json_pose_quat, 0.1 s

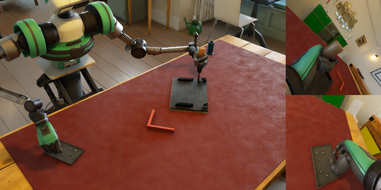R 497 -331 799, 6 22 -97, 95 -30 -1, 6, tips 17 32 107, 18 62 107, 6 44 74, -10 41 66, -22 39 60. L 542 487 945, 29 -96 4, -96 -29 -2, 0, tips 14 -46 121, 24 -44 124, 5 -46 123, -9 -34 67, -21 -35 66. Base. Camera 1409 -653 1720, -62 54 -58, 66 75 0
{"right": {"position": [0.497, -0.331, 0.799], "rotation": [0.075, -0.802, -0.586, -0.089], "gripper": 0.006, "thumb": [0.017, 0.032, 0.107], "index": [0.018, 0.062, 0.107], "middle": [0.006, 0.044, 0.074], "ring": [-0.010, 0.041, 0.066], "little": [-0.022, 0.039, 0.060]}, "left": {"position": [0.542, 0.487, 0.945], "rotation": [0.424, 0.554, -0.419, 0.582], "gripper": 0.000, "thumb": [0.014, -0.046, 0.121], "index": [0.024, -0.044, 0.124], "middle": [0.005, -0.046, 0.123], "ring": [-0.009, -0.034, 0.067], "little": [-0.021, -0.035, 0.066]}, "base": [0.000, 0.000, 0.000]}

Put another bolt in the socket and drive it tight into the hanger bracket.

{"right": {"ring": [-0.010, 0.040, 0.066]}, "left": {"position": [0.543, 0.486, 0.945], "rotation": [0.423, 0.556, -0.420, 0.580], "thumb": [0.017, -0.066, 0.112], "index": [0.016, -0.027, 0.114], "middle": [0.005, -0.035, 0.116], "ring": [-0.009, -0.037, 0.061], "little": [-0.021, -0.039, 0.059]}}
